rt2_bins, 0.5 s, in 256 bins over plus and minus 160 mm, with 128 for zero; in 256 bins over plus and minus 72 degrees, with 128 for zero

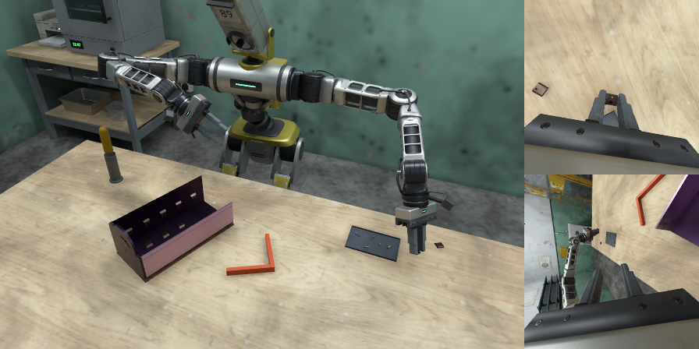R 381 22 268, 8 87 -48, 30 -48 -82, 34. L 449 628 67, 39 24 -89, 76 -63 16, 21. Base. Camera 1281 473 824, -77 -27 -58, -33 94 1

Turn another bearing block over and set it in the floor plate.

0 130 132 126 128 128 128 177 120 35 153 87 130 127 255 128 128 128
